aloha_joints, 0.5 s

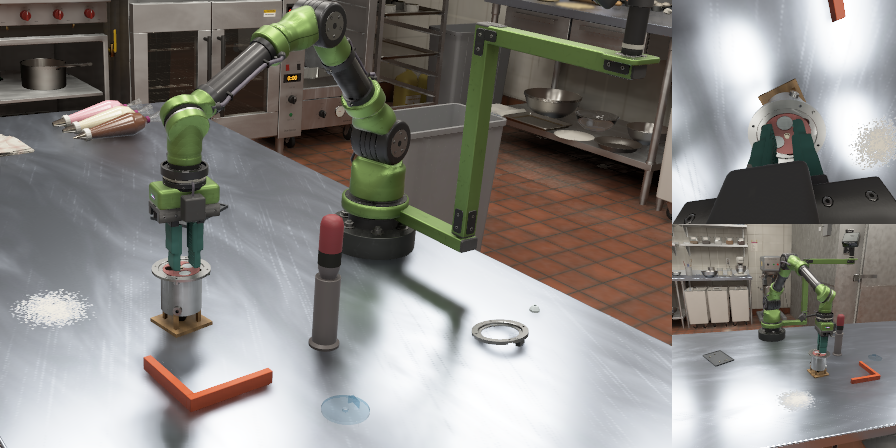R joints -15 36 0 81 -21 74 -89, 478 128 114, 0 0 -100, 99 -12 0, 21. Camera 1037 1230 657, -57 -74 -36, -81 59 6
[-0.261, 0.637, 0.002, 1.408, -0.364, 1.296, -1.552, 0.22]

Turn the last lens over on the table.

[-0.389, 0.652, 0.042, 1.272, -0.444, 1.448, -1.547, 0.22]
